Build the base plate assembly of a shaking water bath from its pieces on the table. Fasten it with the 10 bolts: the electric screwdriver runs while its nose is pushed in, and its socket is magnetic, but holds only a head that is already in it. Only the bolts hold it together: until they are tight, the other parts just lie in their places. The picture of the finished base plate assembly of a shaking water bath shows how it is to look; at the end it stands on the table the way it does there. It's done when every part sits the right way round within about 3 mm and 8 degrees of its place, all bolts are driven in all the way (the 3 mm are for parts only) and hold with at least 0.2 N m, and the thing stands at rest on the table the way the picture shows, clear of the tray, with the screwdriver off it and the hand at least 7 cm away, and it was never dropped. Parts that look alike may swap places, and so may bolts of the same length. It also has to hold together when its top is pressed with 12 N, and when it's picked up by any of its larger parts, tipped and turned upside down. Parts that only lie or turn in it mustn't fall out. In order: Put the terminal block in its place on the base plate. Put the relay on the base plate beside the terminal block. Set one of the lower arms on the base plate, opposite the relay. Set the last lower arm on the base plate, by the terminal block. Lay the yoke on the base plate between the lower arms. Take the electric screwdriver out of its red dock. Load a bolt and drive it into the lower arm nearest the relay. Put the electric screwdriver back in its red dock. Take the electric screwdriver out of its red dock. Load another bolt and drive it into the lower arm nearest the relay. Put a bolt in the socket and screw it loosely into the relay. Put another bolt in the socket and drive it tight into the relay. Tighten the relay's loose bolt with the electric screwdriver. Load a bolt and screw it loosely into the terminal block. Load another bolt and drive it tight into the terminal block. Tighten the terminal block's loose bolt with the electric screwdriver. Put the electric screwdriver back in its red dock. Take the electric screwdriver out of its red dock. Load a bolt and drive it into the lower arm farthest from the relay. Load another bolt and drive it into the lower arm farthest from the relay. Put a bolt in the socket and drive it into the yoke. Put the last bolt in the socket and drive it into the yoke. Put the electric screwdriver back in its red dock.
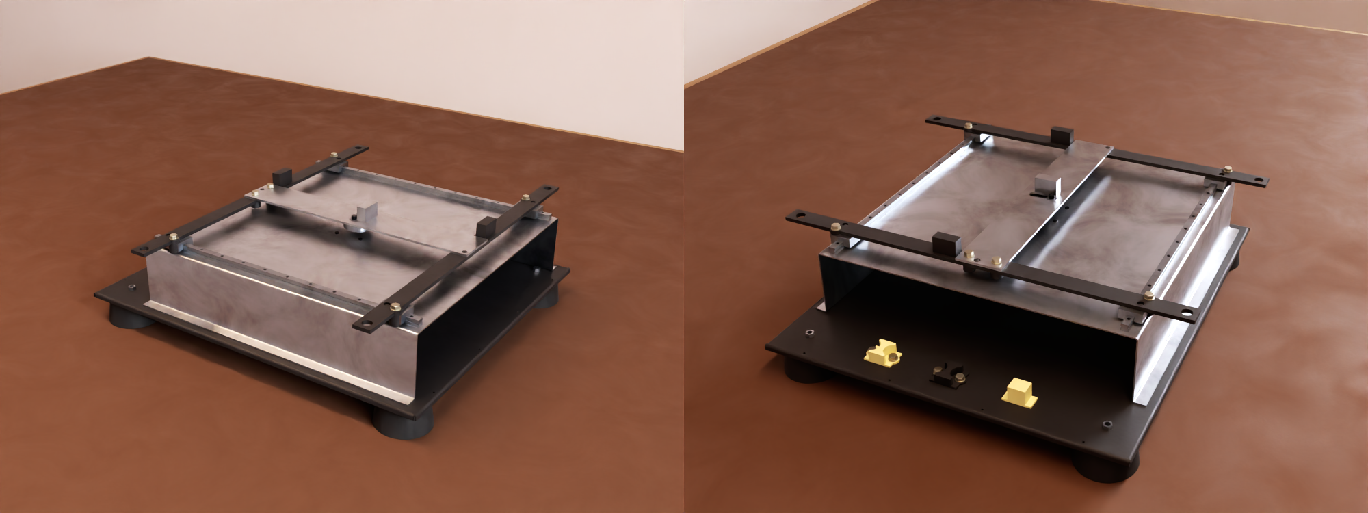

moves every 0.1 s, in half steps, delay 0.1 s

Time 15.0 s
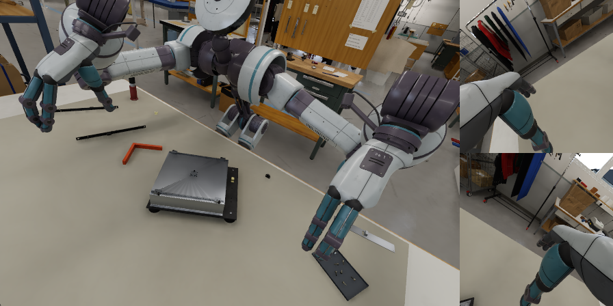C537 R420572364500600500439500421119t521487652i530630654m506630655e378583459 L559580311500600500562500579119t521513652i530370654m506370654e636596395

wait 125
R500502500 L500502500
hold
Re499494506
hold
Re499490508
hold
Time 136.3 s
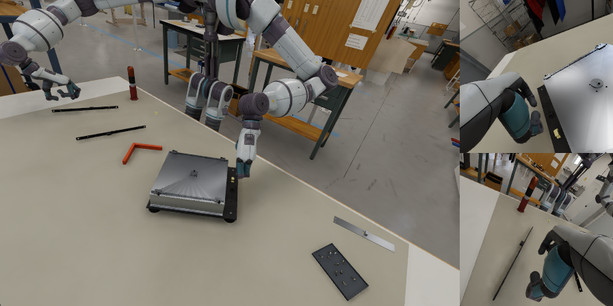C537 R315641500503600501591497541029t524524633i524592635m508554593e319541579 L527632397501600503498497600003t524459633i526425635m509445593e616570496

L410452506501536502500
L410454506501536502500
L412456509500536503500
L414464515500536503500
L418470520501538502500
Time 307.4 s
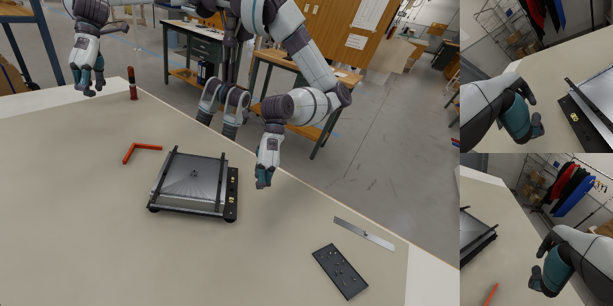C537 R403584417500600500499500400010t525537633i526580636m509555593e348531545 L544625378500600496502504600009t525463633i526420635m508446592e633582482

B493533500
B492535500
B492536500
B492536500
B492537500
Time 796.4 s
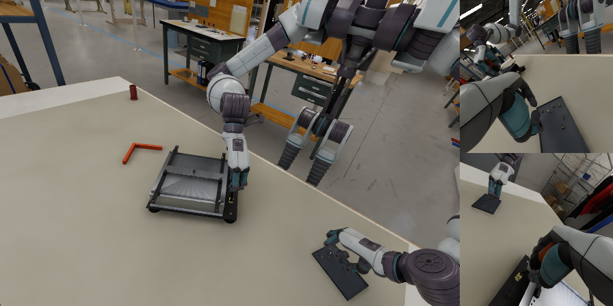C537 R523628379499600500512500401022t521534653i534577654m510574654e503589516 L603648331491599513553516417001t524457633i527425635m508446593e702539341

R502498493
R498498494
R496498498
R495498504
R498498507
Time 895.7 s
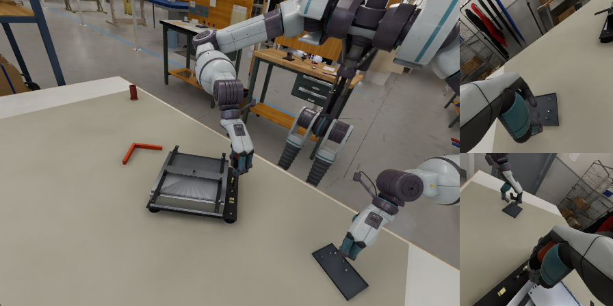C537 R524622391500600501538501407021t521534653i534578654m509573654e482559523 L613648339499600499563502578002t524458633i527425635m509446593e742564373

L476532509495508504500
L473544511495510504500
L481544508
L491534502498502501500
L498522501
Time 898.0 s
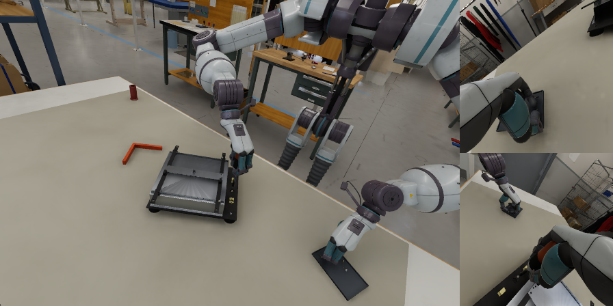C537 R524622391500600501538501407021t521534653i534578654m509573654e482559523 L607661341496600496568506573002t524458633i527425635m509446593e737574376

L500504500
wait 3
Lt501500500
hold
hold
Lt500497500i500503500
Lt500496500i501505500
hold
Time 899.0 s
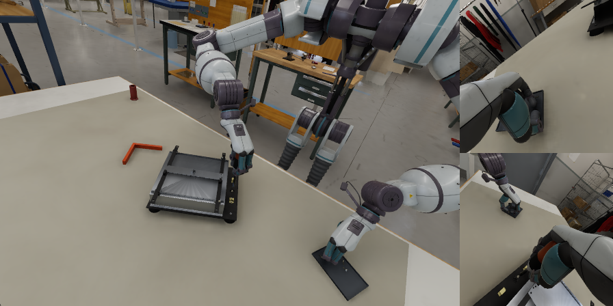C537 R524622391500600501538501407021t521534653i534578654m509573654e482559523 L607661341496600496568506573001t524457633i527426635m509446593e737574376

Lt500496500i501505500
Li500504500
Lt500497500i500504500
L500498500t500497500
L502494499t500496500
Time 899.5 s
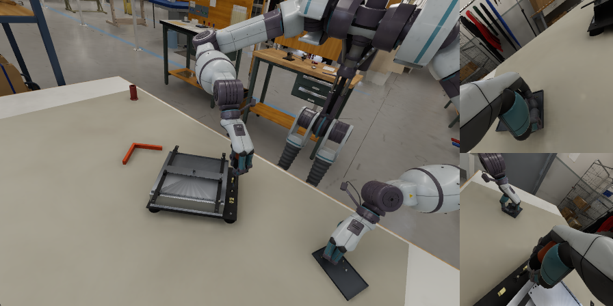C537 R524622391500600501538501407021t521534653i534578654m509573654e482559523 L607661341496600496568506573000t524452633i528433635m509446593e737574376

L500484497t500499499m500500499
L500472500t501498498i501503498m500500496
L498470501
L498472501i500503499m500500496
L500480500t500497499i500503499m500500496
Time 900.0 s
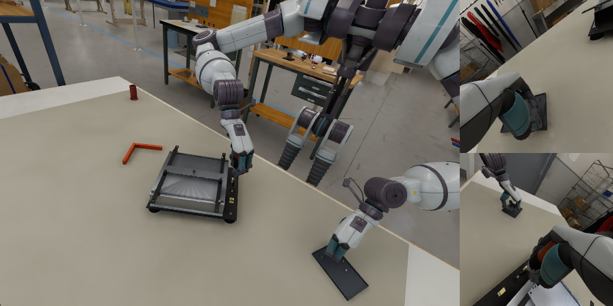C537 R524622391500600501538501407021t521534653i534578654m509573654e482559523 L607657341496600495568506573000t524451633i528434635m509446590e738572376

Lm500500496
Lm500500496
Lm500500496
Lm500500496
Lm500499497
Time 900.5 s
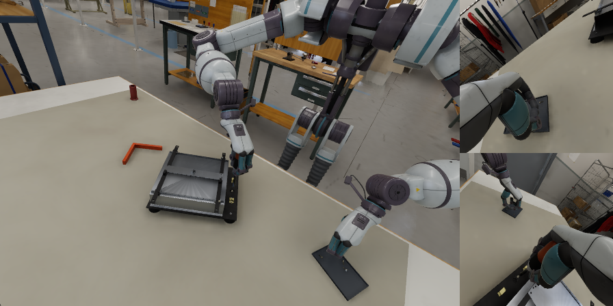C537 R524622391500600501538501407021t521534653i534578654m509573654e482559523 L607654341496600495568506573000t524451633i528435635m509446584e739571375

hold
hold
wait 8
R506494495500498500500
R516488487500496500500
R529478479500490500500
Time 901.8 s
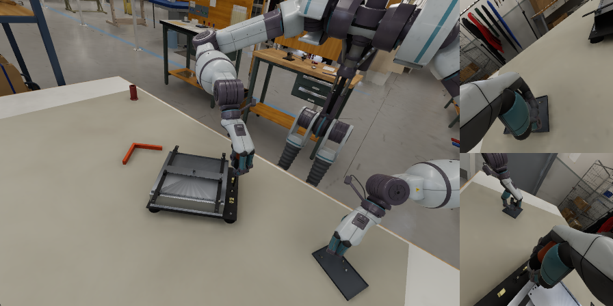C537 R525621390500600501539501408021t521534653i534578654m509573654e482559522 L607654341496600495568506573000t524451633i528435635m509445581e739571375

R543468471502486499500
R558458461502482499500 L500496500494502499500
R570454454500478500500 L498488501488502494500e493502498
R578450450500476500500 L494480505480502488500
R578448450500476500500e510492410 L489474506472502484500
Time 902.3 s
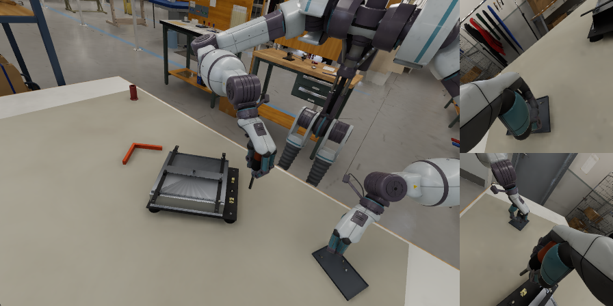C537 R540612380500600501553501415021t521534653i534578654m509573654e483560508 L607652340499599489569508572000t524451633i528435635m509445581e738571375

R576452451502476499500 L488474507469504481500
R574452451500476500500 L489472506468504479500
R574450451499476498500 L489470506467504481500
R574450451499476498500 L489472509468502482500
R574448451500476500500 L491472508468502482500
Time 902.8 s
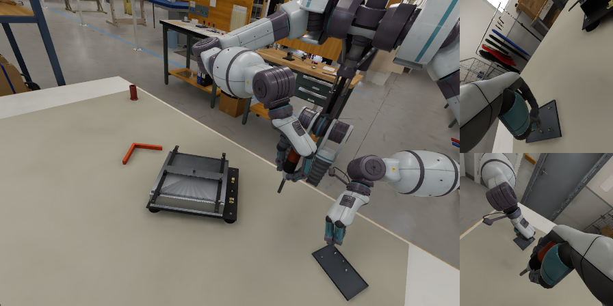C537 R560599367500600501571500430021t521534653i534578654m509573654e487558484 L605644341514591461573517566000t524451633i528435635m509445581e732578376

R574446451500476500500e530476407 L489472506468504479500e465524498
R575448453500476500500 L489474506468504479500
R575452453500476500500 L488474504468502479500
R575452453500476497500 L489476506468502482500
R572448452499476498500 L491476505468504482500
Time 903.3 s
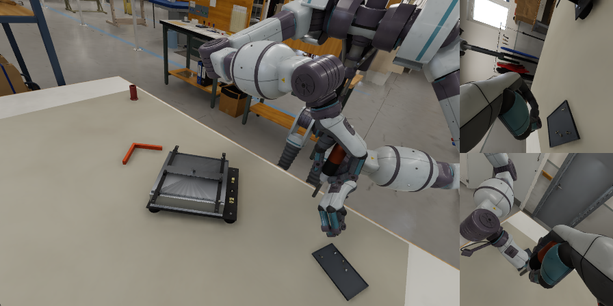C537 R581585353500600501586501449021t521534653i534578654m509573654e496553459 L602636341527571436579522558000t524451633i528435635m509445581e723585376

R565450453500478500500 L491474505468504479500e469514497
R559456458500482500500 L490474503468502479500
R546468468500486500500 L490476503468502482500
R532478479500490500500e525482464 L491478505468502482500
R518492488497494500500 L491476505468504482500
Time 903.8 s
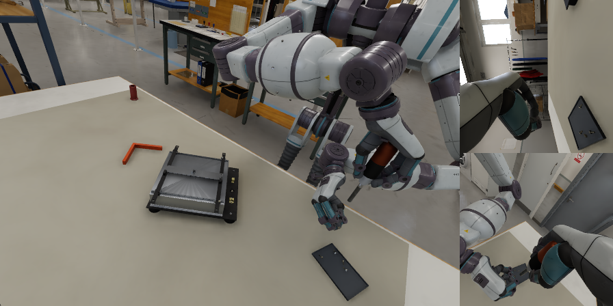C537 R596575342500600502594501465021t521534653i534578654m509573654e509547439 L600628341535543417584524548000t524451633i528435635m509445581e715590376

R509510498 L491476505469504481500
R501526502 L493480503472502481500
R500532503 L494482499476502486500e484500493
R498534501 L496488498485502491500
R500528500
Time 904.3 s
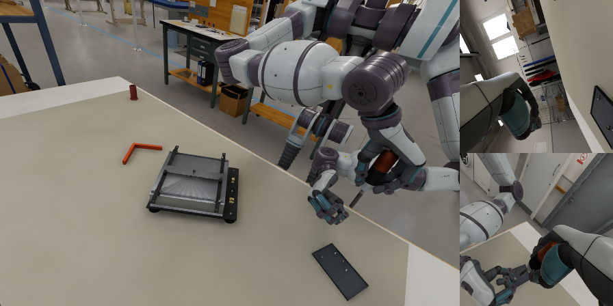C537 R598580342500600501594500466021t521534653i534578654m509573654e511548437 L598621342537516408589523540000t524451633i528435635m509445581e710591376

R501516502 Lt501497499
hold
hold
R500498500
hold
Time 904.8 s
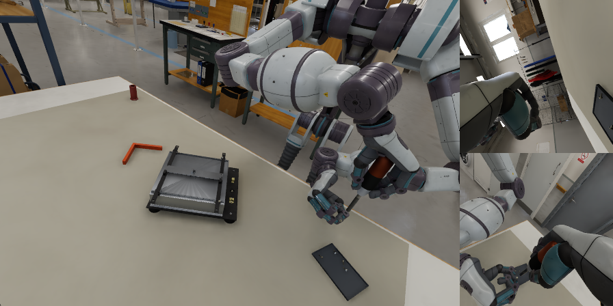C537 R598583342500600500594500466021t521534653i534578654m509573654e511550438 L598621342537515408589522540000t524450633i528435635m509445581e710591375

hold
hold
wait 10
R500502500
R500512500
R500522500
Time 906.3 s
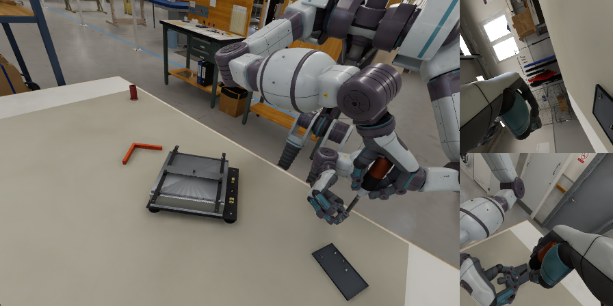C537 R598584342500600500594500466021t521534653i534578654m509573654e512551438 L598621342537515408589522540000t524450633i528435635m509445581e710591375

R500528500501500502500
R500526500
R500520500 Lt501497498
R500512500
R500506500
